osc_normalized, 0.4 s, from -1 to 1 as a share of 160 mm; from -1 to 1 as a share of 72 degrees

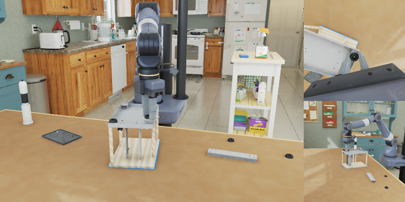R 604 185 190, 0 0 -100, 63 78 -1, 27. Base. Camera 1422 453 484, -92 -29 -28, -30 95 0

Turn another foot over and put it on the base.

[0.001, -0.001, -0.078, 0.000, 0.000, 0.000, 1.00, 0.000, 0.000, 0.000]
